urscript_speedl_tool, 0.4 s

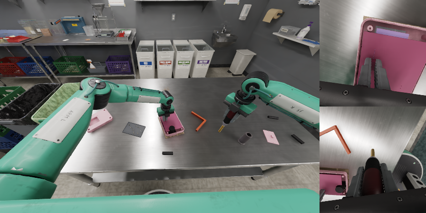R 356 441 350, -1 100 0, 53 0 -85, 30. L 38 642 495, 0 100 0, 96 0 29, 7. Base. Camera 707, 0 72 70, 100 0 0

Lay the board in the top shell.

speedl(in_tool([0.000, 0.000, 0.000, 0.00, 0.00, 0.00]), a=5) # right
rq_move(233) # right
speedl(in_tool([-0.001, 0.001, 0.012, 0.00, 0.00, 0.00]), a=5) # left
rq_move(255) # left
set_base([0.000, 0.000, 0.000])
